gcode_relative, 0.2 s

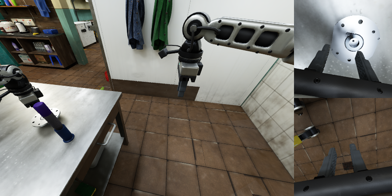R 459 -130 243, -1 0 -100, 98 -17 -1, 28. L 495 536 90, -1 0 -100, 67 75 -1, 54. Base. Head 0 40. Camera 125 0 487, 77 0 -64, 0 -100 0

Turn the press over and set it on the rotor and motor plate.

T2 G91 G1 X-1.2 Y4.3 Z-20.6 A-0.1 B-0.3 C1.0 S53.9
